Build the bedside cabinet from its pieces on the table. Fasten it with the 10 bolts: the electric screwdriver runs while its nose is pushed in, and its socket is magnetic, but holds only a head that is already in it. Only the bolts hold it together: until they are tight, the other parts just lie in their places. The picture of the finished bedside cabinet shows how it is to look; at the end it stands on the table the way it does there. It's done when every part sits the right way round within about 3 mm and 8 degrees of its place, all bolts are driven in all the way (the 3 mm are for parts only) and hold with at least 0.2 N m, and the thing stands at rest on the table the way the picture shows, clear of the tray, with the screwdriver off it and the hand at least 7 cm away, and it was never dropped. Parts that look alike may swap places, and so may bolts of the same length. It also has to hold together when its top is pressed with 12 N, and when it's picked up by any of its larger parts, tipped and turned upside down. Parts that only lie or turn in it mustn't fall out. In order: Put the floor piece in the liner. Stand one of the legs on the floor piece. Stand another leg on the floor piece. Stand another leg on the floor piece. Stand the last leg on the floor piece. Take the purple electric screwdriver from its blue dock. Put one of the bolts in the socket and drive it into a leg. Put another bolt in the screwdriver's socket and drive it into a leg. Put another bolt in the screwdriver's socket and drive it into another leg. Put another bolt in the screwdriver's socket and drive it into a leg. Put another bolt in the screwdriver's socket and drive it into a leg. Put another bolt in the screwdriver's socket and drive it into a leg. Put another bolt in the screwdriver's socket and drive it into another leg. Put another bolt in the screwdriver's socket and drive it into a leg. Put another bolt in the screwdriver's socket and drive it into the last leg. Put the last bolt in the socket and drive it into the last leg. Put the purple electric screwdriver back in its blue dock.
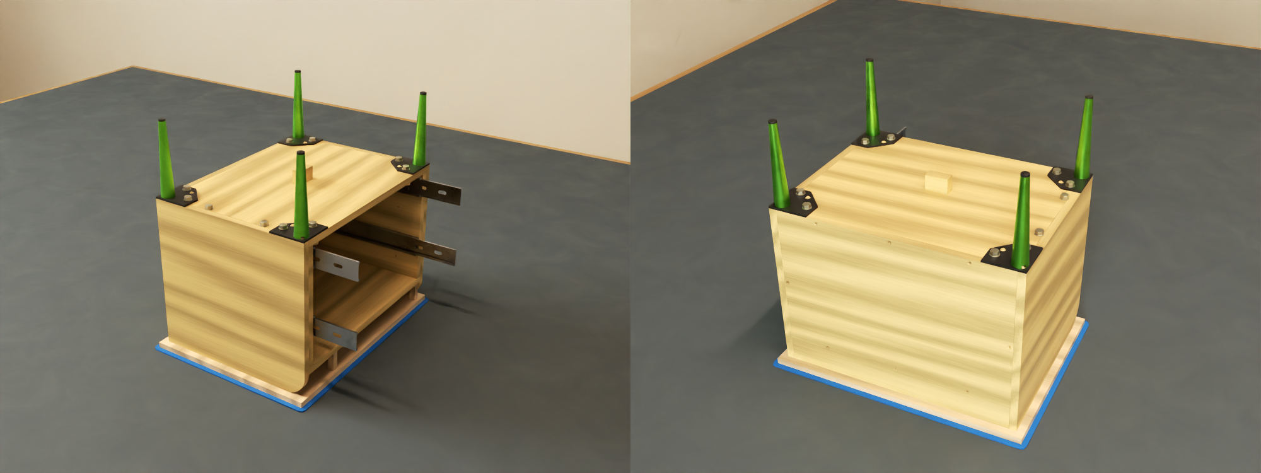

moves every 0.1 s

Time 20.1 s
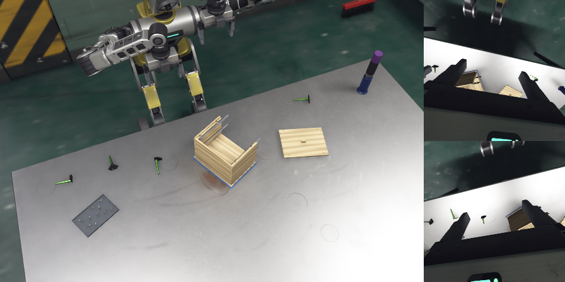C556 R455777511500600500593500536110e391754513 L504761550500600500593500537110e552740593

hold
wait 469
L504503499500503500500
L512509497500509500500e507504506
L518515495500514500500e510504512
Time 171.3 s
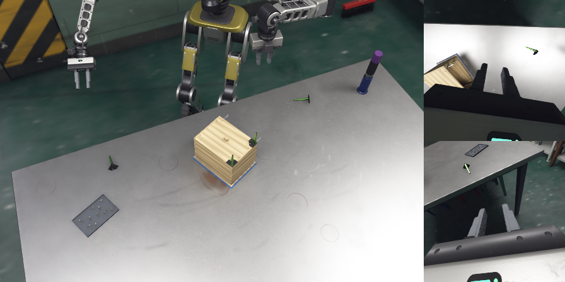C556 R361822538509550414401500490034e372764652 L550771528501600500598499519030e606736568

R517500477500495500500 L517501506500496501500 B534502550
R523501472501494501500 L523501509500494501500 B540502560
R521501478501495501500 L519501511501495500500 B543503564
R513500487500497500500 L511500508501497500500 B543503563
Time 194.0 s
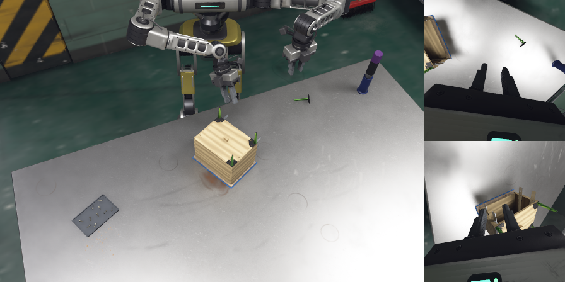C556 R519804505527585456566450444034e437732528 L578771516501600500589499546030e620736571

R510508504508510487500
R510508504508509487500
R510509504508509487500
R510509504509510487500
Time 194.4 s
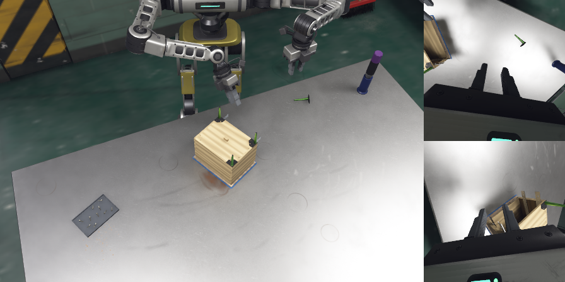C556 R524808507538584461546447429034e434740526 L578771516501600500589499546030e620736571

R509508504509510487500
R509508504508509488500
R510508504508509488500
R511508504508509487500
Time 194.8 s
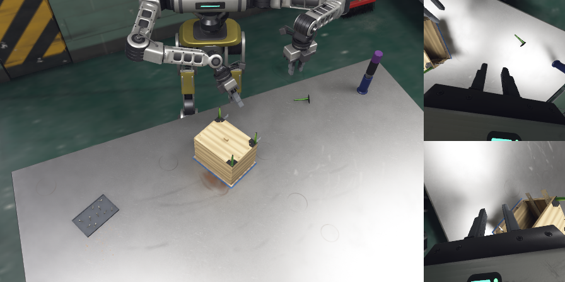C556 R528812509549580466525450417034e432749526 L578772516501600500589499546030e620736571

R510509503508510487500
R510508503509510487500
R510507503509509487500e495521503
R509507503508509487500
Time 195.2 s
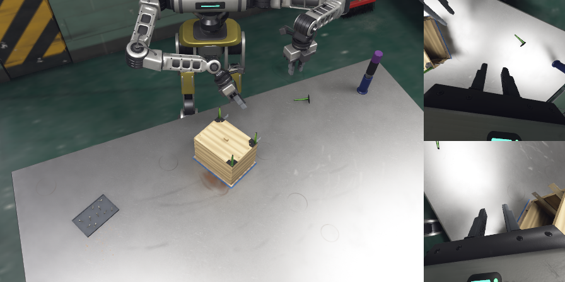C556 R533815510559574468502459409034e430759527 L578771516501600500589499546030e620736571

R509507503508510487500
R509507503508510487500
R509506503508509487500
R508506503508509487500
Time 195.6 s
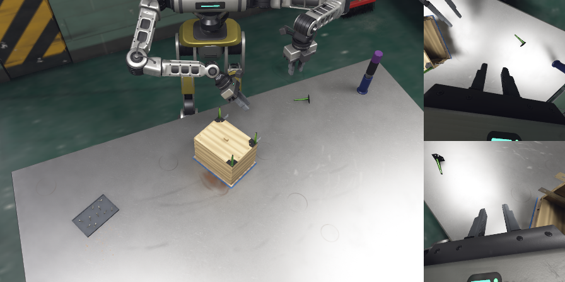C556 R537818512568565467481472406034e428772530 L578772516501600500589499546030e620736571

R508506502509510488500
R508505502509510488500
R508505502508509487500
R506506501507509487500
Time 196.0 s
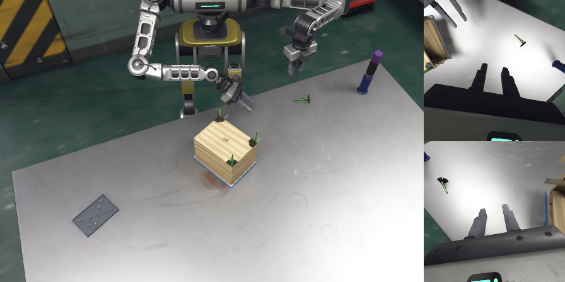C556 R540821513575556464464490407034e427785536 L578772516501600500589499546030e620736571

R505505501507509489500e500524515
R504503501505506493500
R503501501502503496500
hold
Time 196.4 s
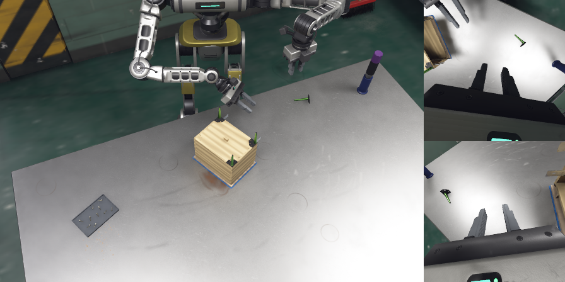C556 R542822513577550462456500410034e427792541 L578772516501600500589499546030e620736571

hold
hold
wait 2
R501500500 L501500501 B500500503
R504500502500499500500 L504500503500499500500 B501500513
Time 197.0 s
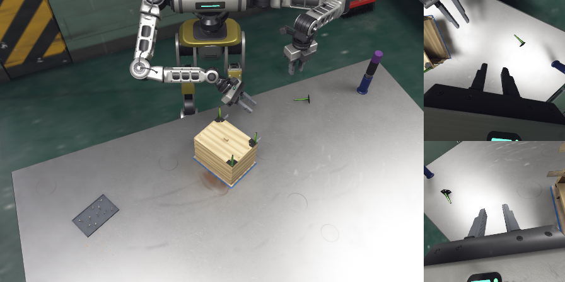C556 R543822513578550462457499410034e428793541 L579772517501600500588499547030e620736572

R510500505500497500500 L510500508500497500500 B503500528
R516500508500495500500 L516500514500495500500 B504500542
R519500510500494500500 L517500517500495500500 B505500553
R517500511500495500500 L515500517500495500500 B506500561
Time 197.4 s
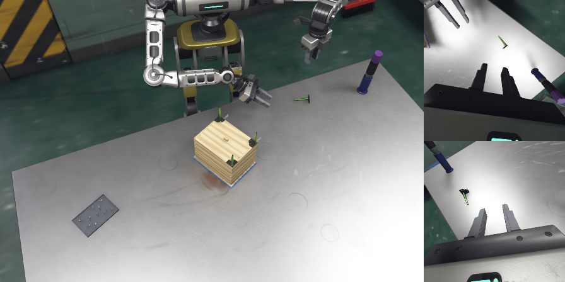C556 R560822521583550477474500404034e442792530 L595772531501600500579499561030e626738592

R513500510500496501500 L512500515500495500500 B507501567
R510500508500496501500 L509500513500496500500 B507501570
R507500506 L506500509 B507500570
B506500567
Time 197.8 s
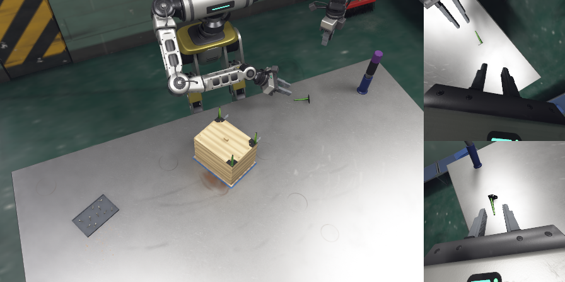C556 R585822540586551502503499400034e466791518 L615772560501600500557500582030e629740623

R498500498 L498500497 B506500560
R495500494500502500500 L497500492500502500500 B505501551
R493500489500503500500 L495500487501503500500 B504501539
R491500486501504500500e488501496 L494500482501504500500 B502500526
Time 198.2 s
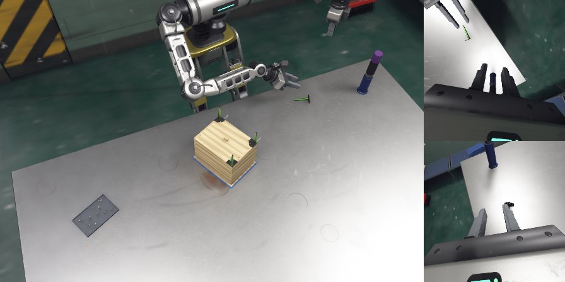C556 R593822548585551511514499401034e480791511 L621772571501600500548499588030e626739639

R488500483501505499500 L492500477500505500500 B501500512
R487500482500506500500 L491500476500506500500
R490500485500505500500 L493500480500505500500
R494500490500503500500 L496500488500503500500
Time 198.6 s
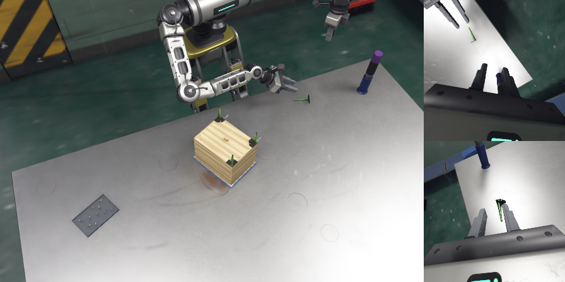C556 R589822542586551506507500400034e476793509 L618772563500600501554499584030e627737632

R497500496e497498497 L498500494
R499500499
hold
hold
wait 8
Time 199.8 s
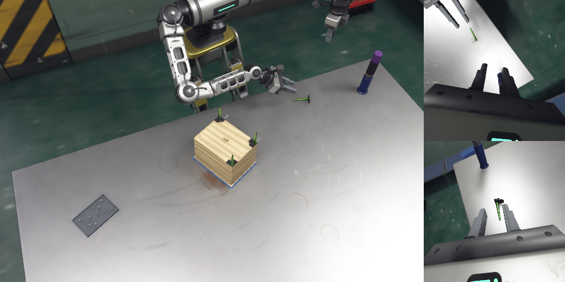C556 R588822542586551506507500400034e475792508 L618772562500600501554499584030e627736630

hold
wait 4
R501506501
R502513503500499500500
R502518503
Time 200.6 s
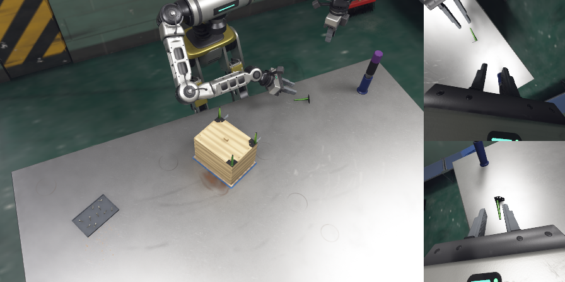C556 R589826542586551507508500400034e475794509 L618772562500600501554499584030e627736630

R501520502
R500516501e496513510
R500509500
R500504500
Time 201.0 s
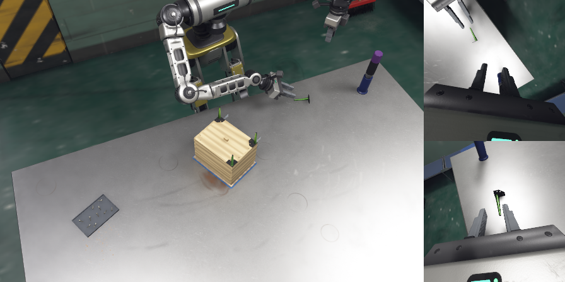C556 R589832543586551507508500400034e474798513 L618772562500600501554499584030e627736630

hold
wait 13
R502502499
R508508498
R514512498500501500500
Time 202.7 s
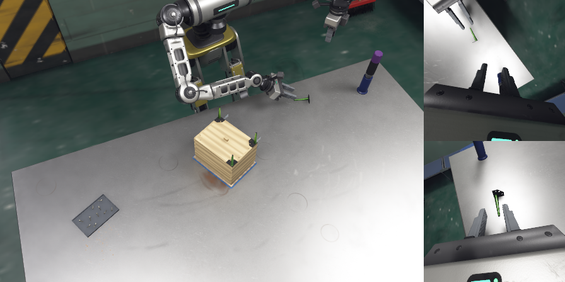C556 R591833542586551507508500400034e476799514 L618772562501600501554499584030e627736630

R517514499e512511515
R516513498
R512510499
R509507500
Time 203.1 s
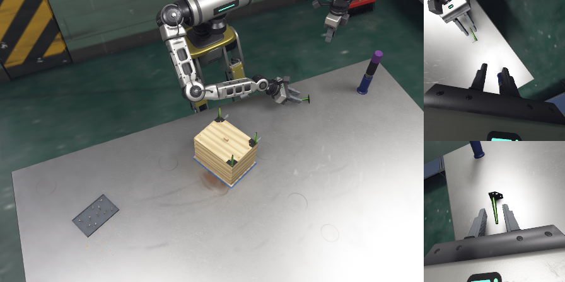C556 R597838541586551506507500400034e481801519 L618772562500600501554499584030e627736630

R508507501
R507506500
hold
R502502500499501500500
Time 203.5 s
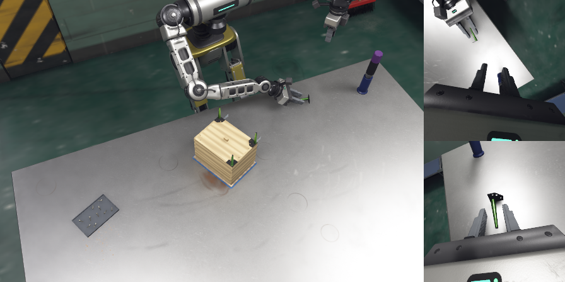C556 R600841542586551506507500400034e483802520 L618772562501600501554499584030e627736630

hold
hold
R501502500500500500500
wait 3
R500502500500500500467
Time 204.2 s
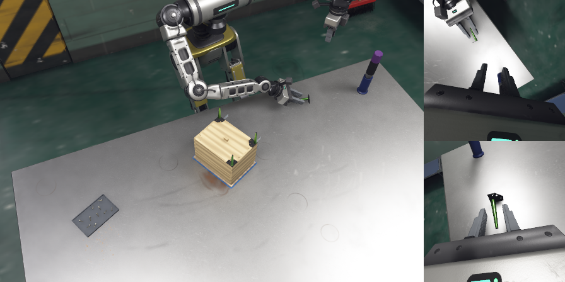C556 R600841542586550505507499400033e483802520 L618772562501600501554499584030e627736630

hold
hold
hold
hold
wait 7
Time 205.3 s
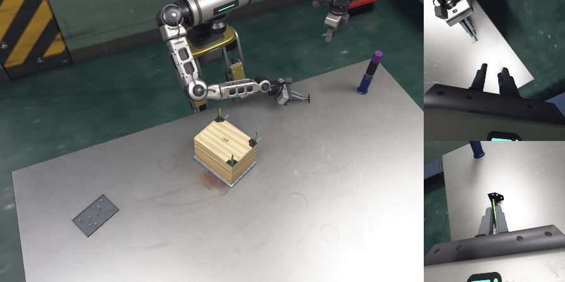C556 R600841542586550506507500400007e483802521 L618772562501600501554499584030e627736630

R500497499
R500487499
R498475498499500501500
R492470494497500504500
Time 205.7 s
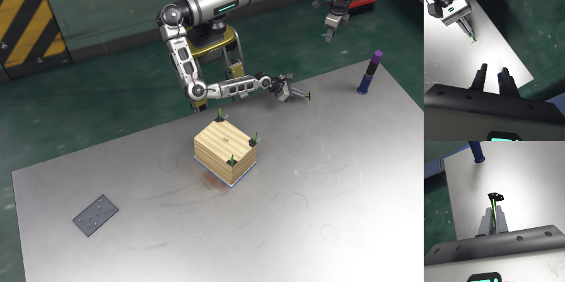C556 R600835541586551505506499400007e483800518 L618772562500600501554499584030e627736630

R485467489494499506500
R478465484492499509500
R472464481490499511500
R469465479490498513500e492459471
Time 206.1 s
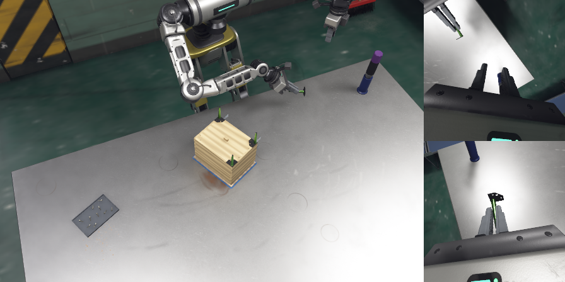C556 R588818534577564498509486401007e480789508 L618772562500600501554499584030e627736630

R467467478490498514500
R465468476489498514500
R464470475489497514500
R462473473490497514500
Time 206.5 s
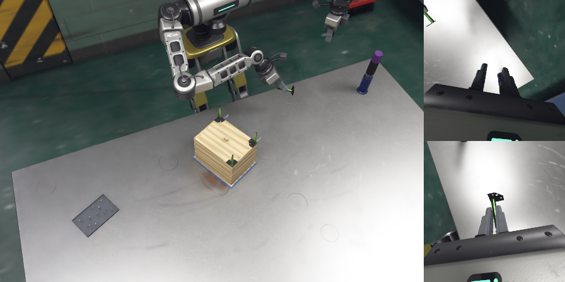C556 R573804523563577489517473405007e475771498 L618772562500600501554499584030e627737630

R461476472491497515500
R460478472491496516500
R459481472491496516500
R458484472492496515500
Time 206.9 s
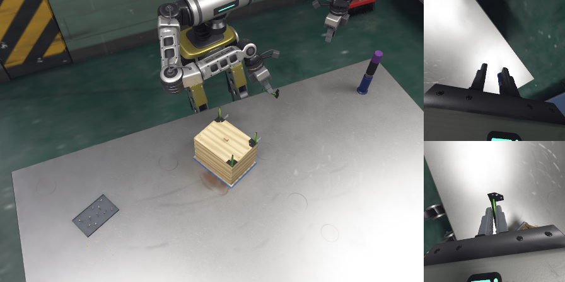C556 R554794511544588481529466410007e465758493 L618772562500600501554499584030e627737630

R457486471492496516500e476475497
R457488471492496516500
R457490471493496516500
R457492470494495517500
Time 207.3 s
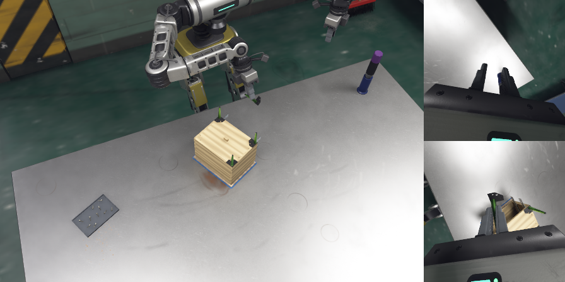C556 R535789498524593473543465417007e454749493 L618772562500600501554499584030e627736630

R457494470494495517500
R458496472495496517500
R459498473495496517500
R459499473496495517500
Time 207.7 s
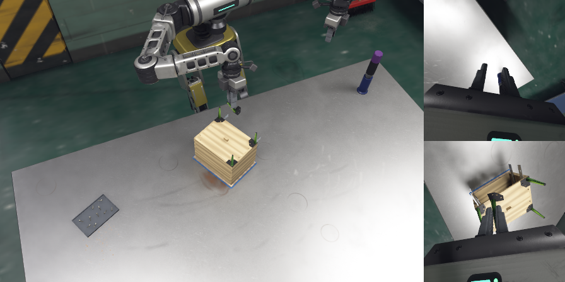C556 R516788486502594467557472423007e445745494 L618772562500600501554499584030e627736630

R460500474497495517500
R461501475497496517500
R462502477497496517500e488493504
R464503478498496517500e489488504
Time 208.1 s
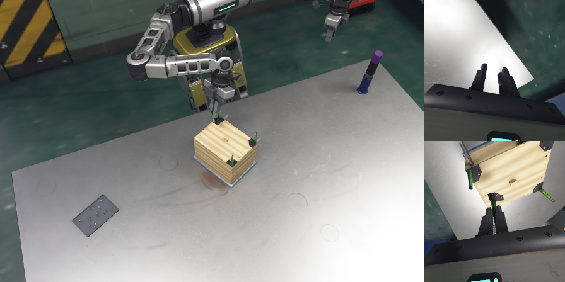C556 R499788475480591463568486428007e438743496 L618772562500600501554499584030e627737630

R466505479498496517500e492489504
R469508481498496515500e494490503
R476512485499497512500
R486518491500498507500
